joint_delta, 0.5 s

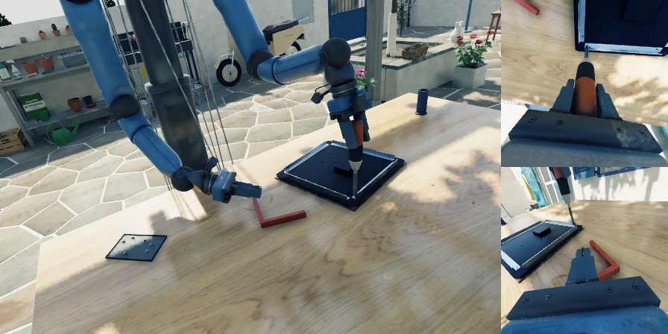R joints -16 -1 62 109 -35 58, 496 32 837, 62 75 -24, 77 -64 1, 2. L joints 6 24 82 -1 -88 0, 641 276 962, 30 4 -95, -10 99 1, 39. Torso joints 776. Base. Camera 1183 -272 1342, -80 35 -49, 47 87 -16

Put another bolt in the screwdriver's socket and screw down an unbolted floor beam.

R500499501500500500502 L501496505500500499490 B500500500
